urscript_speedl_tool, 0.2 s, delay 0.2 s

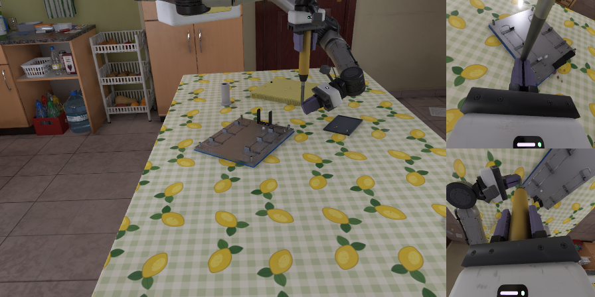R 233 248 1108, 0 100 1, -97 0 -26, 31. L 249 451 1111, -90 40 -19, -21 -1 98, 2. Base. Camera 571, -3 47 88, 100 6 0

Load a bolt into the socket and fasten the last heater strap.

speedl(in_tool([0.000, 0.000, -0.004, 0.00, 0.00, 0.00]), a=5) # right
rq_move(255) # right
speedl(in_tool([0.000, -0.004, 0.000, 0.00, 0.00, 0.00]), a=5) # left
rq_move(224) # left
set_base([0.000, 0.000, 0.00])
